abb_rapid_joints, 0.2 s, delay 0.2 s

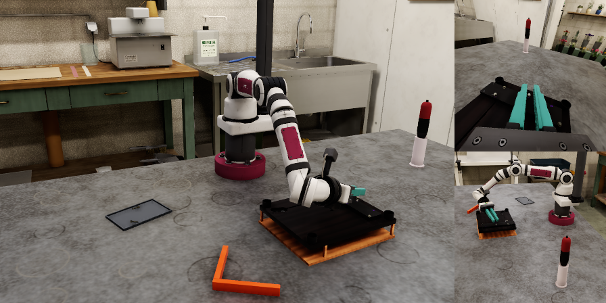R joints 10 77 54 11 125 -5, 437 121 93, -35 88 -31, 92 38 5, 13. Camera 1182 -538 537, -87 36 -34, 38 92 0
MoveAbsJ [10.1,76.9,53.7,11.3,124.7,-5.5], vmax, fine, tool0;
g_MoveTo 12.9;

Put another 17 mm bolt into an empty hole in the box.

MoveAbsJ [10.4,75.1,47.9,-1.3,128.6,-7.5], vmax, fine, tool0;
g_MoveTo 17.9;
